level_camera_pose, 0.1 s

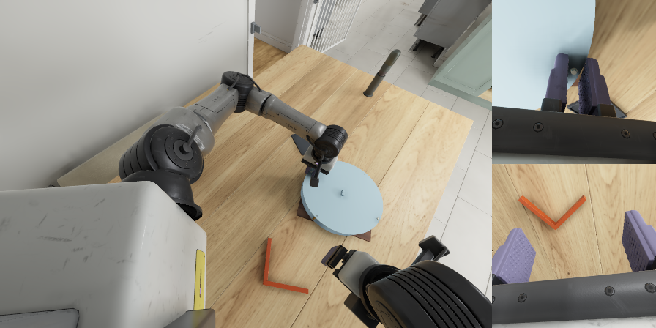R 199 402 -12, 12 98 12, 70 0 -71, 94. L 243 613 325, 0 100 0, -84 0 55, 16. Base. Camera 676, 0 87 50, 100 0 0
R550601247512598512570500429094 L561653331500600500416500555016 B500500500

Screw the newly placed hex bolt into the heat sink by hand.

L561653331499600499400499509016
